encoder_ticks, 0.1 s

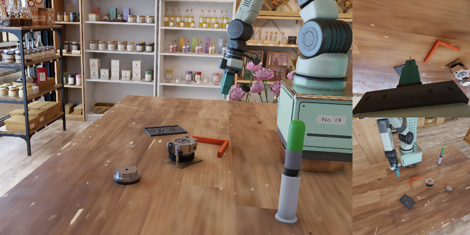R joints 62 28 24 138 -8 10 -52, 283 -222 172, 19 7 -98, -33 94 0, 1. Camera 312 1167 430, 10 -96 -26, -99 -11 3
2755,2369,2326,3620,1952,2164,1456,1

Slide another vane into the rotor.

2655,2357,2332,3644,1956,2139,1491,0
